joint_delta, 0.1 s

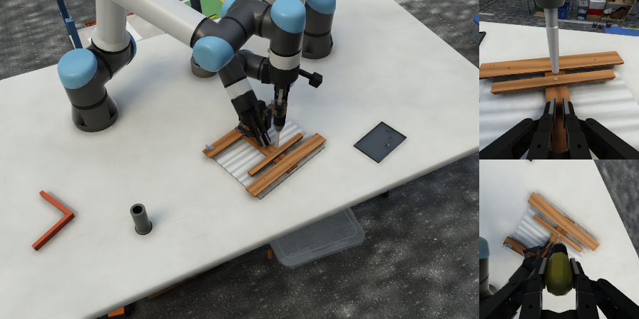R joints 35 17 87 104 90 -20, 482 35 231, 0 0 -100, 82 -58 0, 33. L joints 50 33 127 189 130 -130, 424 18 40, 73 13 -67, 18 -98 0, 11. Camera 1210 -422 1073, -56 26 -78, 43 90 -1

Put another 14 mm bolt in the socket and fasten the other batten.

R499498500499500499489 L499500500499498500500
